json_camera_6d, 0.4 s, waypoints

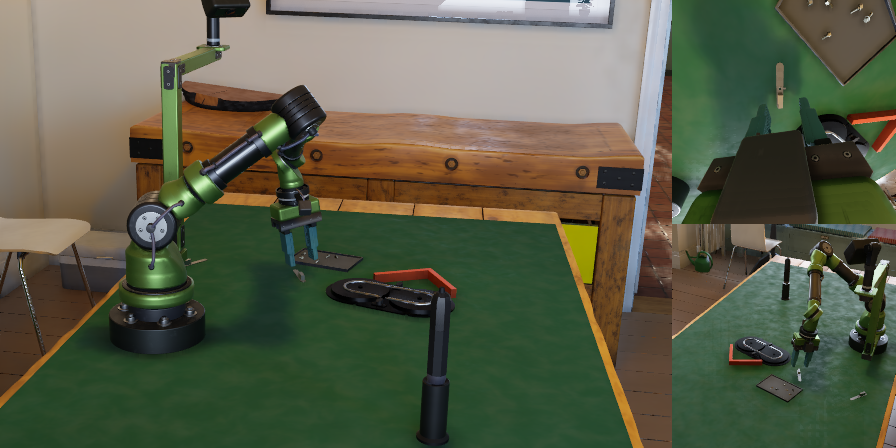R -73 68 2002, 11 94 32, 87 -25 42, 43. Camera 1449, 3 -96 -29
{"arm": {"position": [-0.073, 0.068, 2.002], "rotation": [-0.471, -0.230, 0.851, 0.875, -0.245, 0.418], "gripper": 0.043}}

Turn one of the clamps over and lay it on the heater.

{"arm": {"position": [-0.072, 0.087, 2.005], "rotation": [-0.283, -0.281, 0.917, 0.959, -0.057, 0.278], "gripper": 0.020}}
